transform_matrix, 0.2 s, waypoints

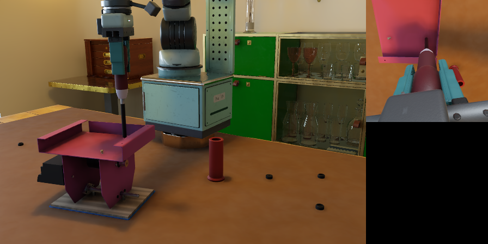R 432 112 316, 0 1 -100, -88 -47 0, 37. Camera 1062 734 417, -79 -56 -26, -57 82 -2
matrix: 0.474 -0.881 0.000 0.432 -0.881 -0.474 0.007 0.112 -0.006 -0.003 -1.000 0.316; gripper: 0.037

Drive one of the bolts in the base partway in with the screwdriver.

matrix: 0.475 -0.880 0.001 0.432 -0.880 -0.475 -0.003 0.117 0.003 0.000 -1.000 0.316; gripper: 0.027
